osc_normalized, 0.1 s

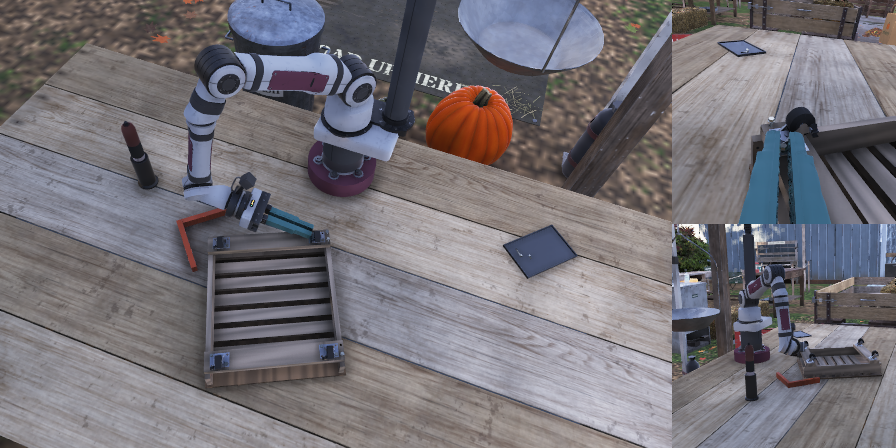R 250 2 79, -10 96 -26, 99 11 0, 6. Camera 806 200 986, -54 -13 -83, -33 94 7

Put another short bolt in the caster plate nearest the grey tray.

[0.000, 0.000, 0.000, -0.007, -0.004, -0.001, 0.47]
